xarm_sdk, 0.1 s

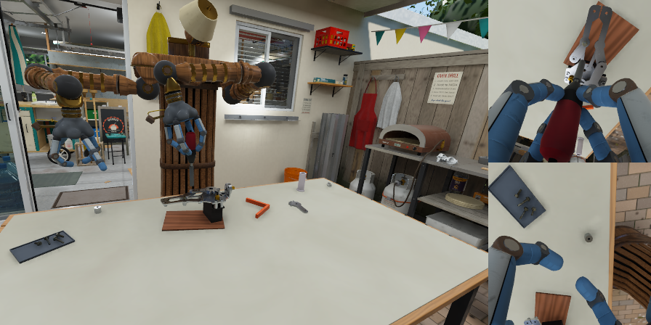R 522 -484 236, 0 0 -100, -71 71 0, 32, tips 0 -25 163, 146 0 157, 0 26 163, -146 0 158. L 644 -80 323, 12 30 -95, -39 -86 -32, 33, tips 0 27 177, 25 2 177, 0 -26 177, -24 1 177. Base. Camera 1548 -196 540, -90 33 -27, 33 94 7
right.set_servo_cartesian([521.9, -483.6, 236.4, 179.8, 0.1, -134.8])
right.set_gripper_position(139)
right.move_thumb(0.0, -25.4, 162.8)
right.move_index(145.6, 0.1, 157.2)
right.move_middle(-0.1, 26.1, 162.7)
right.move_ring(-145.7, 0.2, 157.6)
left.set_servo_cartesian([644.1, -80.2, 322.9, -161.1, 0.6, -23.9])
left.set_gripper_position(143)
left.move_thumb(0.0, 26.9, 177.4)
left.move_index(25.3, 1.5, 177.4)
left.move_middle(-0.2, -25.6, 176.6)
left.move_ring(-24.4, 1.4, 177.1)
base.move(0.0, 0.0, 0.0)

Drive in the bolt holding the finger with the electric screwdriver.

right.set_servo_cartesian([522.4, -483.8, 238.2, 179.9, 0.1, -134.8])
right.move_thumb(0.0, -25.3, 162.8)
right.move_index(145.6, 0.1, 157.1)
right.move_middle(-0.1, 25.6, 162.6)
right.move_ring(-145.8, 0.3, 157.2)
left.set_servo_cartesian([653.3, -101.3, 310.7, -161.1, 0.0, -25.4])
left.set_gripper_position(78)
left.move_thumb(0.0, 0.1, 160.5)
left.move_index(-3.7, 2.1, 160.3)
left.move_middle(1.7, 4.4, 157.6)
left.move_ring(3.3, 0.1, 160.3)
base.move(-0.1, -0.1, 0.0)
